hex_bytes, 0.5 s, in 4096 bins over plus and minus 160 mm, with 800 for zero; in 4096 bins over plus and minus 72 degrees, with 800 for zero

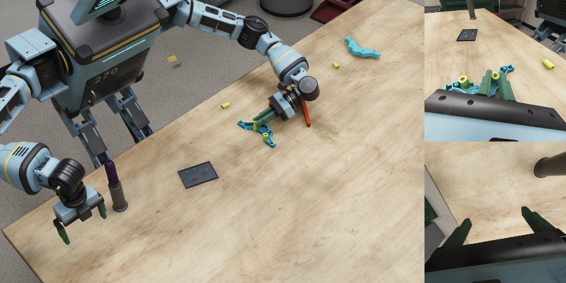R -395 1148 838, 0 100 0, 73 0 69, 110. L 115 1215 1321, -85 42 -31, -24 21 95, 17. Base. Camera 1251, -3 70 71, 100 4 0

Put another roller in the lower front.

8008008008008008000007FE7E781D7EA7E57E3FF1800800800
